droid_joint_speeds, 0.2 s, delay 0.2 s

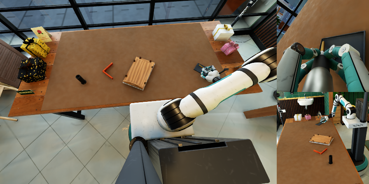R joints 69 58 100 100 57 35, 471 -478 62, 89 -2 -45, -44 19 -88, 20, tips 0 -21 144, 17 -6 141, 10 12 140, -10 13 141, -19 -7 143. Torso joints 675. Base. Camera -2 178 837, 38 -4 -92, -10 -100 0

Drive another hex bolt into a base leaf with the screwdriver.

[0.00, -0.23, 0.16, -0.03, 0.02, -0.02, 0.97, 0.000, 0.000, -0.005, 0.000, 0.000, 0.000, 0.000, 0.000, 0.000, 0.000, 0.000, 0.000, 0.000, 0.000, 0.000, 0.000, 0.000, 0.000, 0.00]
